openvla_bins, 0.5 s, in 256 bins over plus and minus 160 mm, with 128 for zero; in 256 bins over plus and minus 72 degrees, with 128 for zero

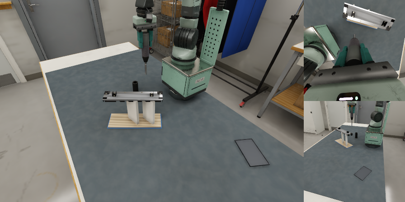R -31 -273 789, 0 77 63, -91 27 -32, 37. Camera 1482, 0 -76 -65

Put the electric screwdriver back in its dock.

89 115 206 129 128 128 74
